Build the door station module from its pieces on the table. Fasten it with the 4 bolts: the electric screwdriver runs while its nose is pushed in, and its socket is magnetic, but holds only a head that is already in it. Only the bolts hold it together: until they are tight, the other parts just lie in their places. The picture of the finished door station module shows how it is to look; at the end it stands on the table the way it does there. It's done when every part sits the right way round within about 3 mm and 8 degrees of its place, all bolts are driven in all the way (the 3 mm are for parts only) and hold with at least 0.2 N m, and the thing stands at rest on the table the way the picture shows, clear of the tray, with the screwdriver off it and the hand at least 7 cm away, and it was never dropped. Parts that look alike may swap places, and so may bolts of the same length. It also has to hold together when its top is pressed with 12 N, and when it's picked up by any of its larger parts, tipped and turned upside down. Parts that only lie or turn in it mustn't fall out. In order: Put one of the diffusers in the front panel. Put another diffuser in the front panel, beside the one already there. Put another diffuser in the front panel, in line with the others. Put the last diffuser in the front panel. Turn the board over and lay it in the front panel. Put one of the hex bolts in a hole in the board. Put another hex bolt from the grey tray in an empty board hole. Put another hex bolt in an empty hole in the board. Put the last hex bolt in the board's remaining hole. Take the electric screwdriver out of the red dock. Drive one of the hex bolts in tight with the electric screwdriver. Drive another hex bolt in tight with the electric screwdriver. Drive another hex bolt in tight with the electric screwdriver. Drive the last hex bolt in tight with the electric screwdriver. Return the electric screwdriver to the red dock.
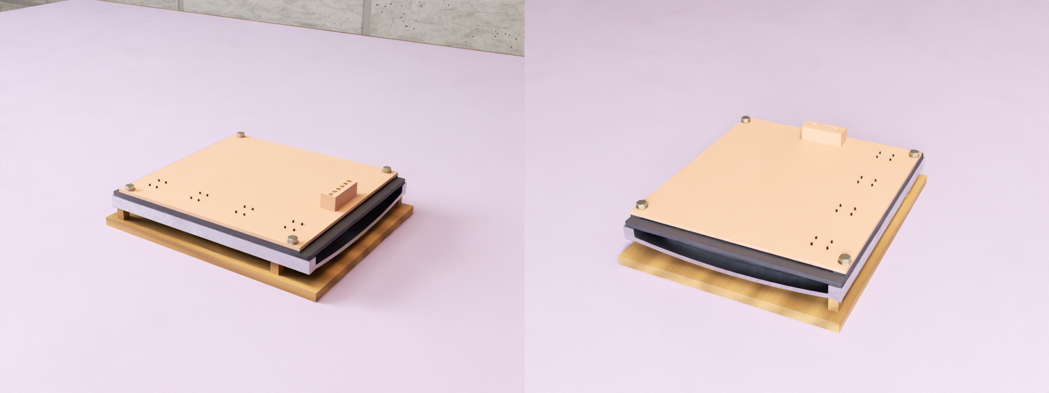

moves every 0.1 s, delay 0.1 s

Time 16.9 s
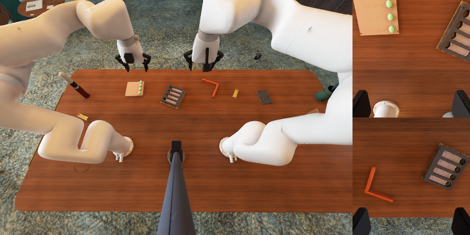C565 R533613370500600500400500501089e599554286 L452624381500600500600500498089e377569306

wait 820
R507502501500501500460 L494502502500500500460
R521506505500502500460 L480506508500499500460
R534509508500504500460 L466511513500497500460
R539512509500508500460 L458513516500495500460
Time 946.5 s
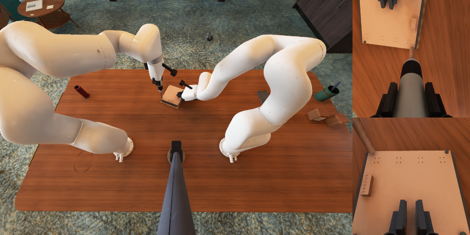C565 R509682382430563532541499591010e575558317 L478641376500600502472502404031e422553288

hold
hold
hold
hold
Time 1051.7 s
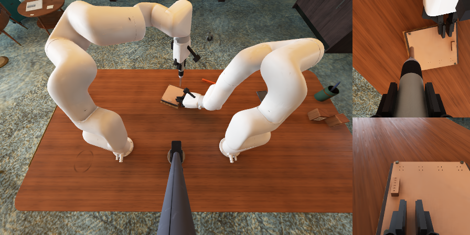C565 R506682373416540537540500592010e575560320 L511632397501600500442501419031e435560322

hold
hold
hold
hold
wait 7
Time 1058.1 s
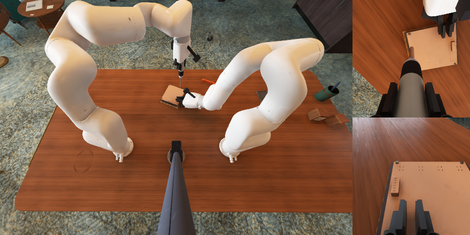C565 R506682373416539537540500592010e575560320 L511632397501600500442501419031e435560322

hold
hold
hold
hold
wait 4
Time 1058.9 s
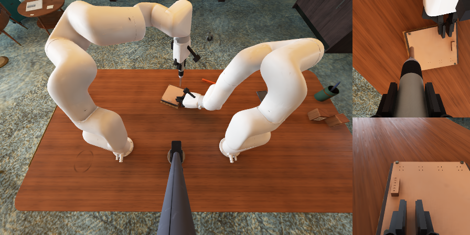C565 R506682373416539537540500592010e575560320 L511632397501600500442501419031e435560322

hold
hold
hold
hold
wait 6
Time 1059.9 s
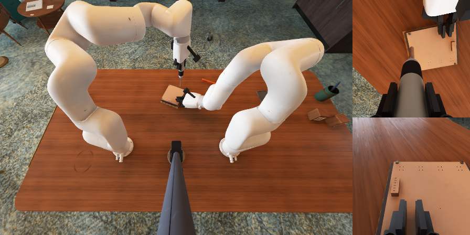C565 R506682373416539537540500592010e575560320 L511632397501600500442501419031e435560322

hold
hold
hold
hold
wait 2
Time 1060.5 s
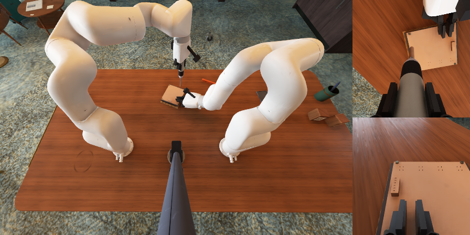C565 R506682373416539537540500592010e575560320 L511632397501600500442501419031e435560322

hold
hold
hold
hold
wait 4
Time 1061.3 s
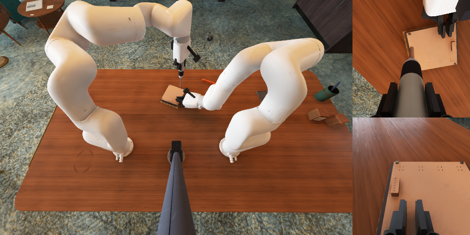C565 R506682373416539537540500592010e575560320 L511632397501600500442501419031e435560322

hold
hold
hold
hold
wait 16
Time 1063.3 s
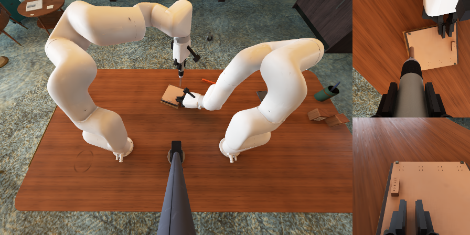C565 R506682373416539537540500592010e575560320 L511632397501600500442501419031e435560322

hold
hold
hold
hold
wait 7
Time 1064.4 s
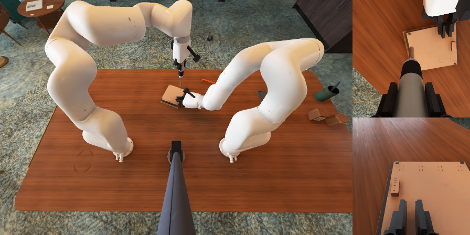C565 R506682373416539537540500592010e575560320 L511632397501600500442501419031e435560322

hold
hold
hold
hold
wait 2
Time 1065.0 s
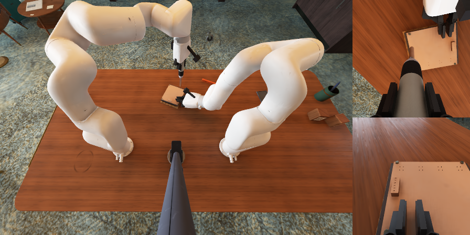C565 R506682373416539537540500592010e575560320 L511632397501600500442501419031e435560322

hold
hold
hold
hold
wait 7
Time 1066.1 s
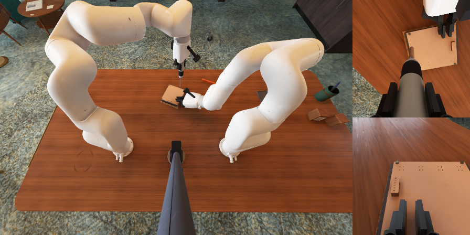C565 R506682373416539537540500592010e575560320 L511632397501600500442501419031e435560322

hold
hold
hold
hold
hold
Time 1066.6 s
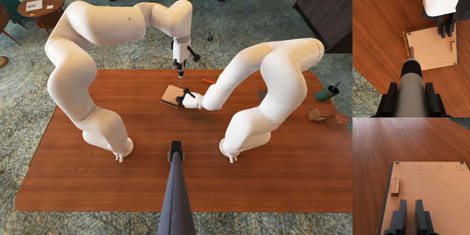C565 R506682373416539537540500592010e575560320 L511632397501600500442501419031e435560322

hold
hold
hold
hold
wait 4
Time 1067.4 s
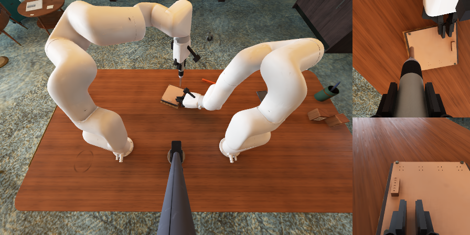C565 R506682373416539537540500592010e575560320 L511632397501600500442501419031e435560322

hold
hold
hold
hold
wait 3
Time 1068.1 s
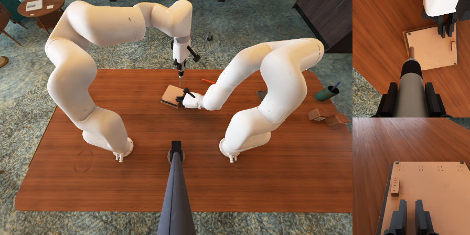C565 R506682373416539537540500592010e575560320 L511632397501600500442501419031e435560322

hold
hold
hold
hold
hold
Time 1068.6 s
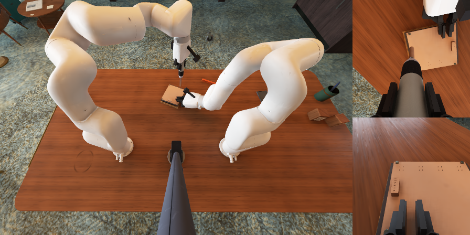C565 R506682373416539537540500592010e575560320 L511632397501600500442501419031e435560322

hold
hold
hold
hold
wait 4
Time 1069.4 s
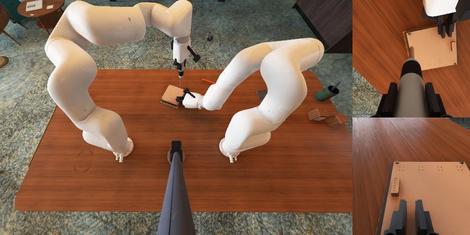C565 R506682373416539537540500592010e575560320 L511632397501600500442501419031e435560322

hold
L500500495502500499500
L498502484506500496500
L496504472511501493500
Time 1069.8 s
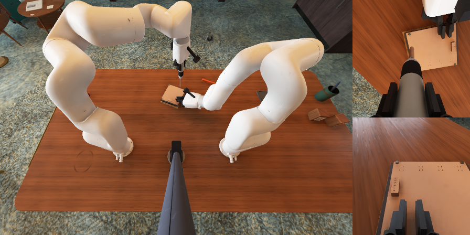C565 R506682373416539537540500592010e575560320 L511633396502600502442503419031e435559320

L494506464517501490500
L493510462520500488500
L493514466520499489500
L495516476515499492500
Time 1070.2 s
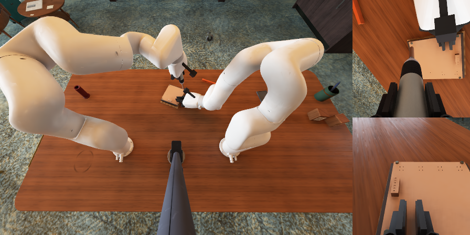C565 R506682373416539537540500592010e575560321 L508636381518595526444532424031e427553295

L499517487508501495500
L501513498
L501507501
L501501500500500500500
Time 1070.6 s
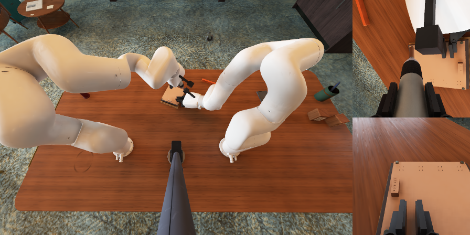C565 R506682373416539537540500592010e575560320 L508643377523591536446542427031e425553285

hold
L500499500
hold
hold
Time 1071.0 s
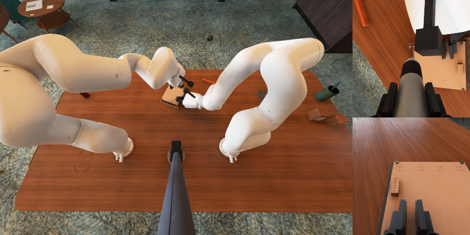C565 R506682373416539537540500592010e575560320 L508643377523591536446542427031e425553286

hold
hold
hold
hold
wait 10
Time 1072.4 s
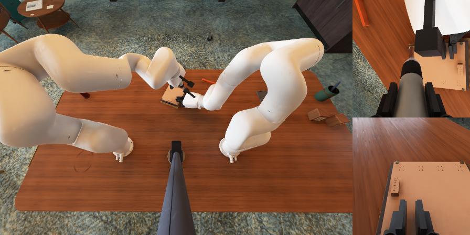C565 R506682373416539537540500592010e575560320 L508643377523591536446542427031e425553286

hold
hold
hold
hold
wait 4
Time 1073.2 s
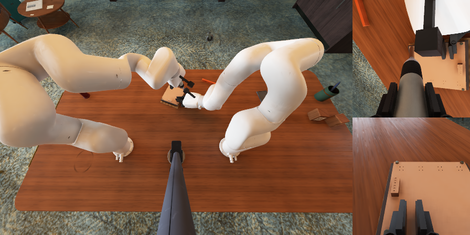C565 R506682373416539537540500592010e575560320 L508643377523591536446542427031e425553286

hold
hold
hold
hold
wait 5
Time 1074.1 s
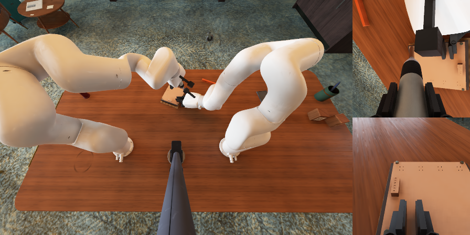C565 R506682373416539537540500592010e575560320 L508643377523591536446542427031e425553286

hold
hold
hold
hold
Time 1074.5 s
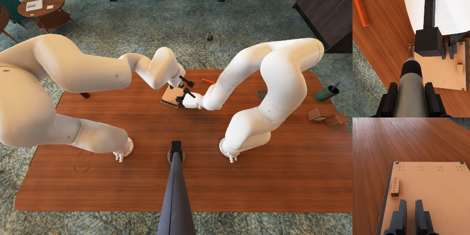C565 R506682373416539537540500592010e575560320 L508643377523591536446542427031e425553286

hold
hold
hold
hold
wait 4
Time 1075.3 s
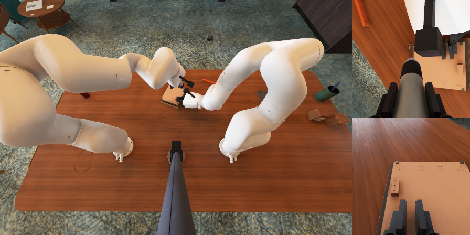C565 R506682373416539537540500592010e575560320 L508643377523591536446542427031e425553286

hold
hold
hold
hold
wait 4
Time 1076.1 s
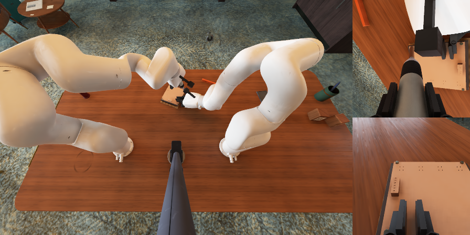C565 R506682373416539537540500592010e575560320 L508643377523591536446542427031e425553286

hold
hold
hold
hold
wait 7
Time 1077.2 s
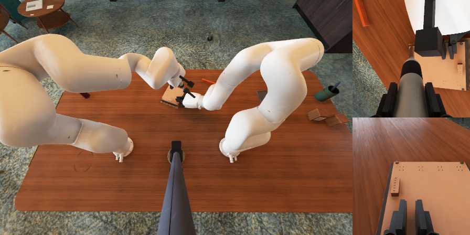C565 R506682373416539537540500592010e575560320 L508643377523591536446542427031e425553286

hold
hold
hold
hold
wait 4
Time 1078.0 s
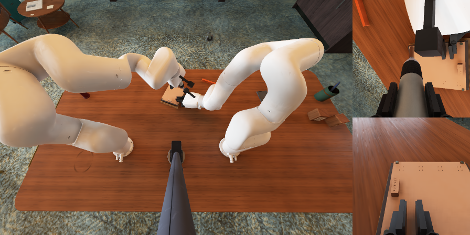C565 R506682373416539537540500592010e575560320 L508643377523591536446542427031e425553286

hold
hold
hold
hold
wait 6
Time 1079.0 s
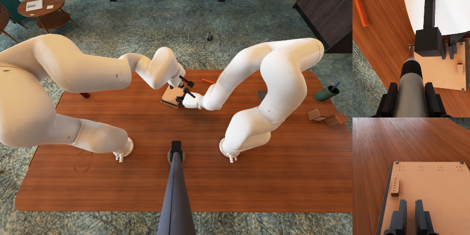C565 R506682373416539537540500592010e575560320 L508643377523591536446542427031e425553286

hold
hold
hold
hold
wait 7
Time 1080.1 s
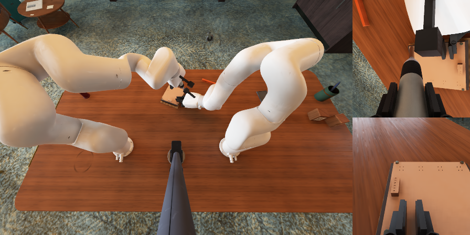C565 R506682373416539537540500592010e575560320 L508643377523591536446542427031e425553286

hold
hold
hold
hold
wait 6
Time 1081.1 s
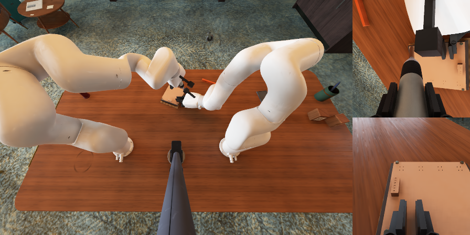C565 R506682373416539537540500592010e575560320 L508643377523591536446542427031e425553286

hold
hold
hold
hold
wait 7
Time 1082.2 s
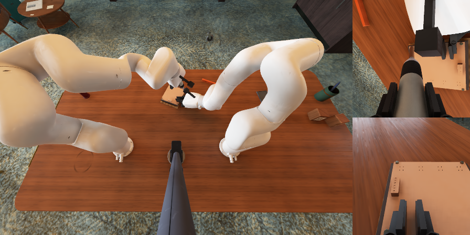C565 R506682373416539537540500592010e575560320 L508643377523591536446542427031e425553286

hold
hold
hold
hold
hold
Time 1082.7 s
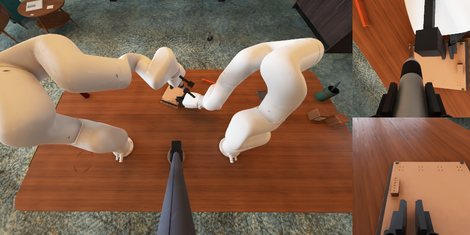C565 R506682373416539537540500592010e575560320 L508643377523591536446542427031e425553286

hold
hold
hold
hold
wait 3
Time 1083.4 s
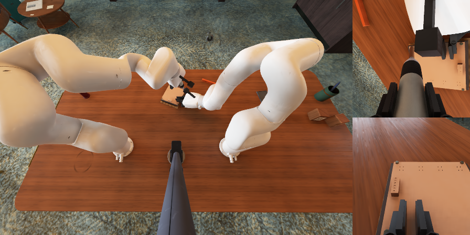C565 R506682373416539537540500592010e575560320 L508643377523591536446542427031e425553286

hold
hold
hold
L500500501
L500501502
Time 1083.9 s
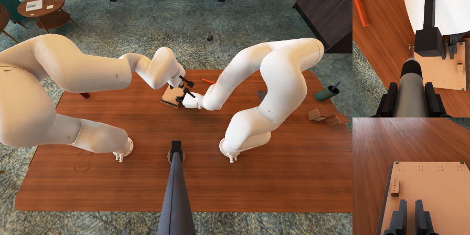C565 R506682373416539537540500592010e575560320 L508643377523591536446542427031e425553286

L499503502
L500503502
L500503502
L500503502
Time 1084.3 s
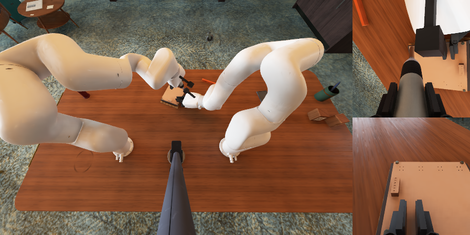C565 R506682373416539537540500592010e575560320 L508645377523591536446542427031e426553287

L499503503
L499504503
L499504503
hold
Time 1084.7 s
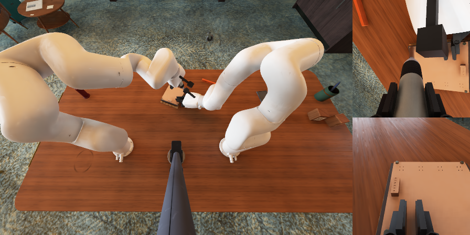C565 R506682373416539537540500592010e575560321 L508646378524591535446542427031e426553288

hold
hold
hold
hold
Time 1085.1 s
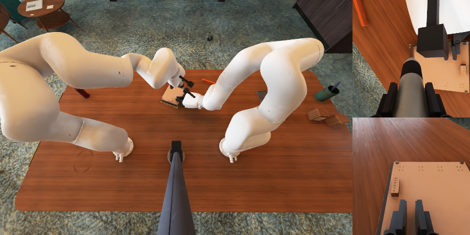C565 R506682373416539537540500592010e575560321 L508645379523591535446542427031e426553289

hold
hold
L499503501
hold
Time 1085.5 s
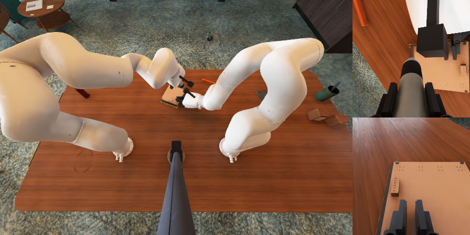C565 R506682373416539537540500592010e575560321 L508646379523591535446542427031e426553289

hold
hold
hold
hold
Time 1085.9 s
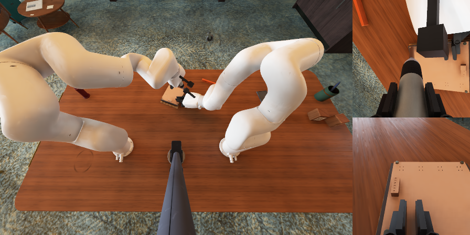C565 R506682373416539537540500592010e575560321 L508646378523591535446542427031e426553289

hold
hold
L498505501
L499503501
